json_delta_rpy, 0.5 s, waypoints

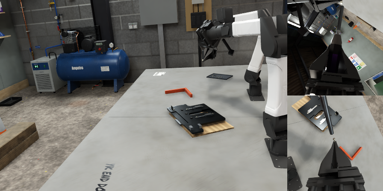R 327 -248 219, 40 57 -72, 92 -24 32, 2. L 325 -142 324, 70 -70 -16, 55 66 -51, 30. Camera 276 1222 540, 25 -91 -32, -97 -23 -10

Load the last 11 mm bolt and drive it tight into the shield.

{"right": {"position": {"x": 0.3, "y": 3.3, "z": 2.7}, "rotation": {"roll": 1.9, "pitch": 1.1, "yaw": -1.7}, "grip": 0.00}, "left": {"rotation": {"roll": 0.0, "pitch": 0.0, "yaw": -0.1}, "grip": 0.26}}
